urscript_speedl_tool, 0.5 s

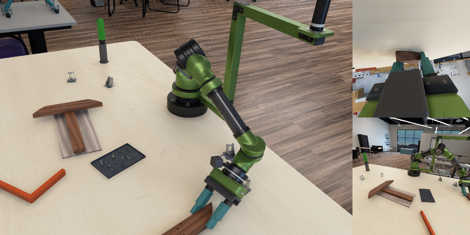R 92 654 557, -58 65 -50, 65 0 -76, 46. Camera 674, 2 54 84, 100 -3 0

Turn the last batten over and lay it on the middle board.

speedl(in_tool([-0.007, -0.001, -0.006, 0.00, 0.00, 0.00]), a=5)
rq_move(156)
